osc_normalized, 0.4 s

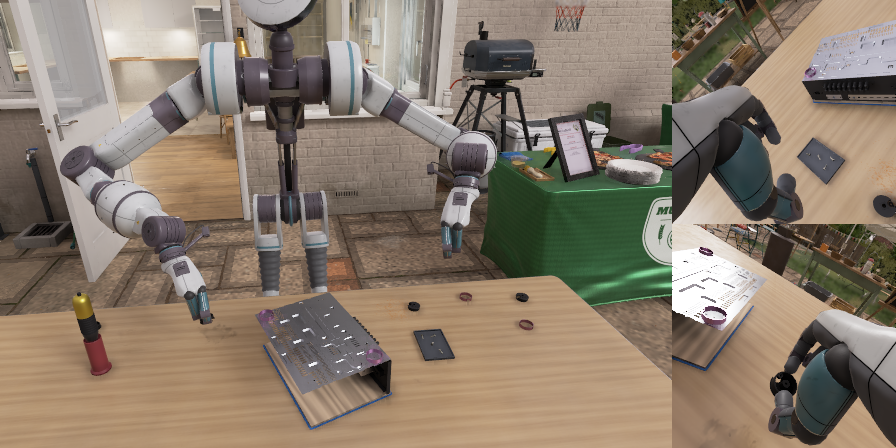R 539 -237 101, 11 21 -97, 95 27 16, 14, tips 24 34 133, 26 82 135, 9 55 79. L 522 396 235, 0 0 -100, -90 43 0, 28, tips 24 -24 133, 25 -92 135, 9 -55 93. Base. Camera 1485 -25 782, -90 12 -42, 13 99 -1

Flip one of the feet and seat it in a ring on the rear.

[0.000, 0.021, 0.125, 0.086, -0.048, 0.042, 1.00, 0.000, 0.000, 0.000, 0.000, 0.000, 0.000, 0.000, 0.000, 0.000, 0.000, 0.000, 0.000, 0.000, 0.000, 0.000, 0.52, 0.000, 0.000, 0.000, 0.000, 0.000, 0.000, 0.000, 0.000, 0.000, 0.000, 0.000, 0.000]
